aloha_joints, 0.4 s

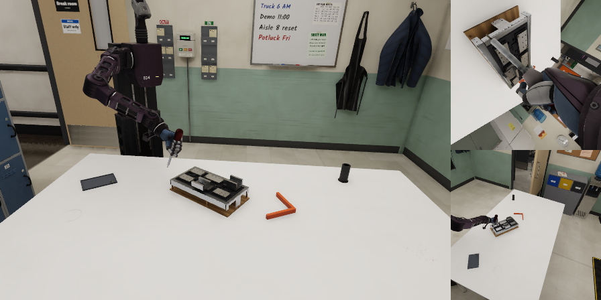R joints 73 42 -106 85 7 -26 -10, 642 -179 193, 86 -35 -38, 19 89 -41, 0, tips 30 53 87, 16 29 60, 5 28 60, -7 24 56, -18 24 54. Torso joints 771. Base. Camera 1539 -703 671, -68 61 -41, 66 75 2
[1.268, 0.731, -1.849, 1.481, 0.122, -0.457, -0.177, 0.00, 0.030, 0.053, 0.087, 0.016, 0.029, 0.060, 0.005, 0.028, 0.060, -0.007, 0.024, 0.056, -0.018, 0.024, 0.054, 0.771, 0.000, 0.000, 0.000]

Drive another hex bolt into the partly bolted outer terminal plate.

[1.205, 0.629, -1.730, 1.251, -0.027, -0.181, -0.203, 0.00, 0.029, 0.055, 0.085, 0.018, 0.039, 0.046, 0.005, 0.038, 0.050, -0.009, 0.035, 0.045, -0.018, 0.035, 0.038, 0.771, 0.000, 0.000, 0.000]
